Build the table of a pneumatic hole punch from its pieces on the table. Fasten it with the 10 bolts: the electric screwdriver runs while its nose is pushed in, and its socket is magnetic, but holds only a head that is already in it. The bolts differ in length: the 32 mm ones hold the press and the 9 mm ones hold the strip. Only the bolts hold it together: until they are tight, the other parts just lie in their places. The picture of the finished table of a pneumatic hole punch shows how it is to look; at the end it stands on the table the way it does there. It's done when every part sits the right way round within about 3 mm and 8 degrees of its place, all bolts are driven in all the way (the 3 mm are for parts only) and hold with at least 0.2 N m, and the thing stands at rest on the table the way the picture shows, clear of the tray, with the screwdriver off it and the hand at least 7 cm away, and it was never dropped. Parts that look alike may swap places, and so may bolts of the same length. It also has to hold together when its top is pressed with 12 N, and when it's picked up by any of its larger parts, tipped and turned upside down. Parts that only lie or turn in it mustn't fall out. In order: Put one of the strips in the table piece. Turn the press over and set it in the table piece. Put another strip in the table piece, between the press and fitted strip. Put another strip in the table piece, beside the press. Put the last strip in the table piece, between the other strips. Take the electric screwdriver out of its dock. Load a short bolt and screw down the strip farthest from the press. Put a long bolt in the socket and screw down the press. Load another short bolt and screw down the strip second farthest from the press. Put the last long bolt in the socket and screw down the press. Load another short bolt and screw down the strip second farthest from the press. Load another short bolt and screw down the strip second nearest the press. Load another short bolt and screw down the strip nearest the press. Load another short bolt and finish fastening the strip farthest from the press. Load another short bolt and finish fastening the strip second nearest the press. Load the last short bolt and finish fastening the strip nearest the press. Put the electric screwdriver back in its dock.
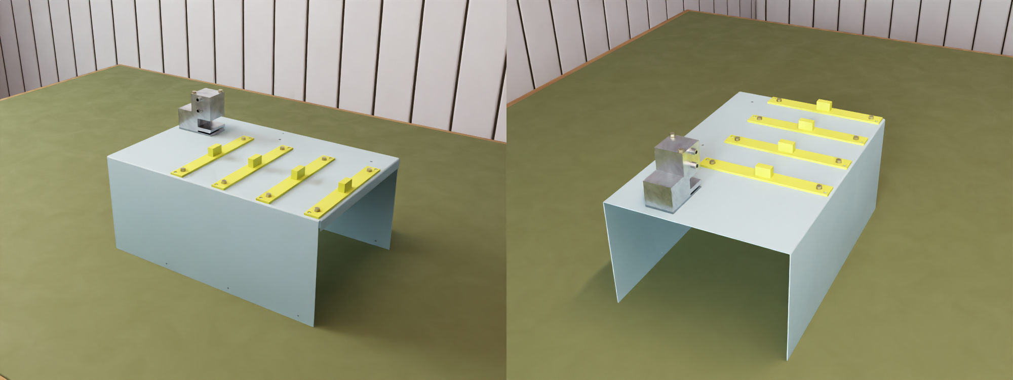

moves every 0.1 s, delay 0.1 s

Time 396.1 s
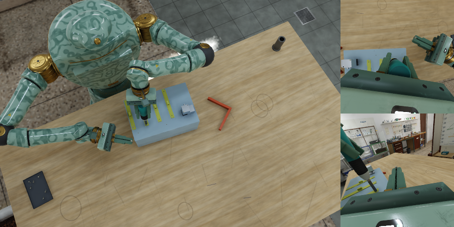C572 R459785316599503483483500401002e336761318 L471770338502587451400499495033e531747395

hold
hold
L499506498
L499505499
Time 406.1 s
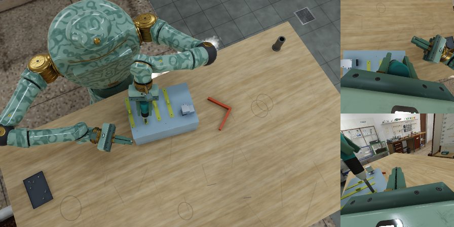C572 R458786315599503483483501401002e336761318 L473768340498584447400495495033e534749398

hold
hold
hold
L500500502
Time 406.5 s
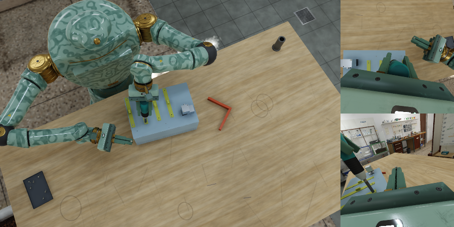C572 R459786315599503483483501401002e336761318 L473768340498585447400494495033e534749398

L500499502
L501500502
L501499502
hold
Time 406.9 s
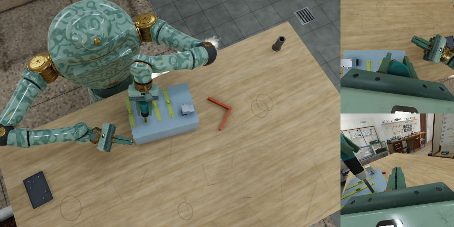C572 R458786315599503483483501401002e336761318 L473768340498585447400494495033e534749398

hold
hold
hold
hold
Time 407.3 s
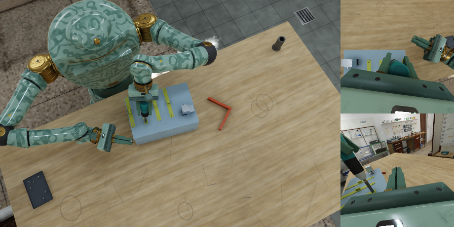C572 R458786315599503483483501401002e336761318 L473768340498585447400495495033e534748398

hold
L500501501
L501500501
hold
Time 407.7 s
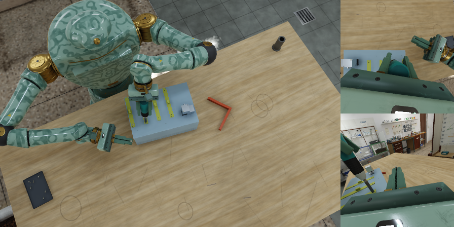C572 R458786315599503483483501401002e336761318 L473767340498585447400495495033e534749399

hold
hold
hold
hold
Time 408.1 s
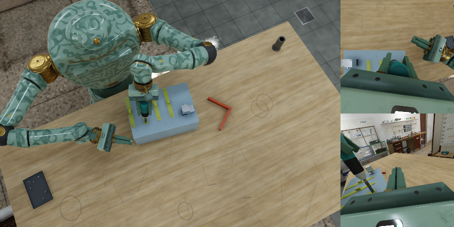C572 R458786315599503483483501401002e336761318 L473767340498585447400495495033e534749399

hold
hold
hold
hold
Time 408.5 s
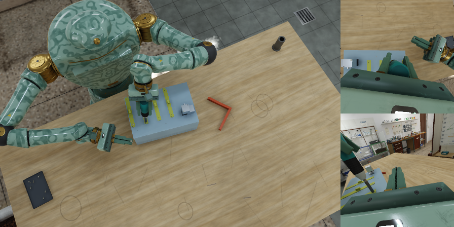C572 R458786315599503483483501401002e336761318 L473767340498585447400495495033e534748398

hold
hold
hold
hold
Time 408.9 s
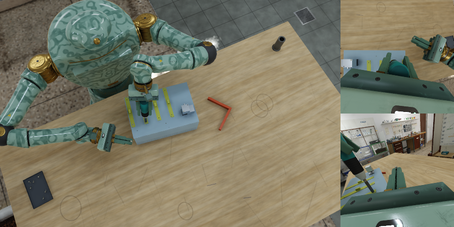C572 R458786315599503483483501401002e336761318 L473767340498585447400495495033e534748398

hold
hold
hold
hold
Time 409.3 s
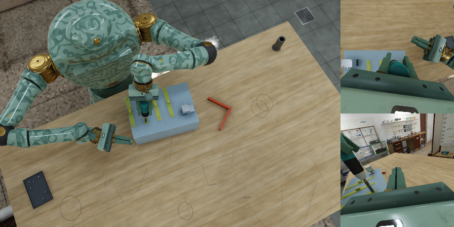C572 R459786315599503483483501401002e336761318 L473767340498585447400495495033e534749399

hold
hold
hold
hold
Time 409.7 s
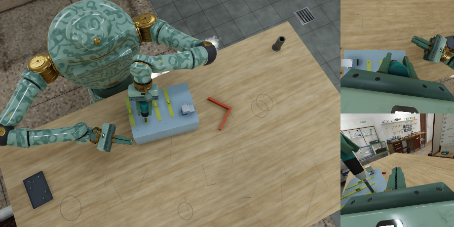C572 R458786315599503483483501401002e336761318 L473767340498585447400495495033e534748398

hold
hold
hold
hold
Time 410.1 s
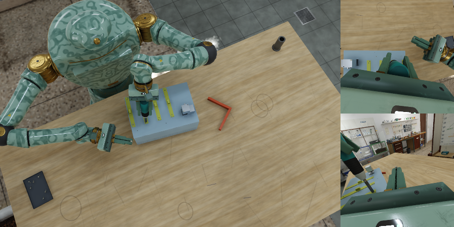C572 R458786315599503483483501401002e336761318 L473767340498585447400495495033e534749399

hold
hold
hold
hold
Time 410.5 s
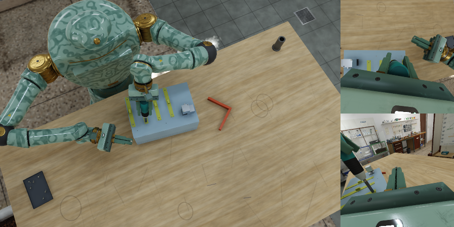C572 R458786315599503483483501401002e336761318 L473767340498585447400495495033e534748398

L500502501
L500501502
hold
L500500501
